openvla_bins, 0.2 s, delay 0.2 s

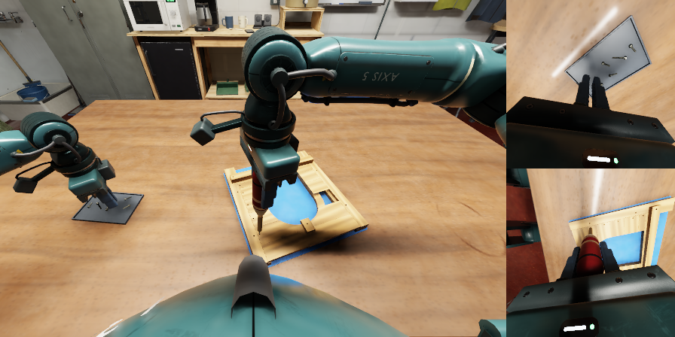R 17 43 340, -1 73 68, -34 -65 68, 34. L -366 84 484, 0 72 70, -55 -58 60, 7. Base. Head 0 44. Camera 443, 0 -72 -69

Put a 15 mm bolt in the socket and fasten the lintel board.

128 129 129 128 128 128 1 128 128 128 128 128 128 20 128 128 128 128 128
